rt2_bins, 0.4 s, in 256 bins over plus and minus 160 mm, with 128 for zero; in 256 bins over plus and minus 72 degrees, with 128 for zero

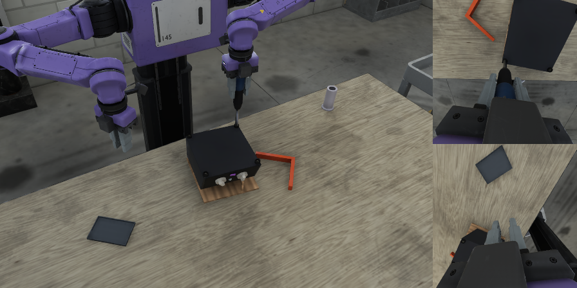R 431 -322 232, 0 1 -100, -86 -52 -1, 20. L 391 56 251, 0 0 -100, -15 -99 0, 34. Base. Camera 1193 -460 919, -64 35 -68, 48 88 1

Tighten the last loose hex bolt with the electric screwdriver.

0 128 128 128 128 128 128 201 128 128 128 128 128 128 255 128 128 128
